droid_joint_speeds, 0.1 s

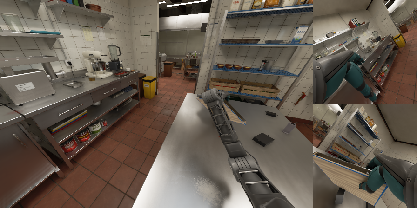R joints 20 53 31 94 -26 -97 41, 345 -823 1030, -13 -53 -84, -10 -83 54, 19, tips 14 25 124, 22 59 125, 3 59 125, -13 57 122. L joints 130 72 -109 119 74 -43 38, 569 240 1107, 47 -17 -87, -80 32 -50, 96, tips 15 12 123, 22 -106 124, 4 -106 125, -12 -107 122. Torso joints 196. Base. Head -46 30. Camera 223 -64 1385, 60 -62 -50, -71 -70 0

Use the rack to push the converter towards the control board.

[-0.08, 0.00, 0.01, 0.03, -0.07, 0.10, 0.03, 0.96, 0.000, 0.000, 0.000, 0.000, 0.000, 0.000, 0.000, 0.000, 0.000, 0.000, 0.000, 0.000, 0.00, -0.01, 0.00, 0.00, -0.01, 0.00, 0.02, 0.00, 0.000, 0.000, 0.000, 0.000, 0.000, 0.000, 0.000, 0.000, 0.000, 0.000, 0.000, 0.000, 0.000, 0.000, 0.000, 0.00, 0.00, 0.00]
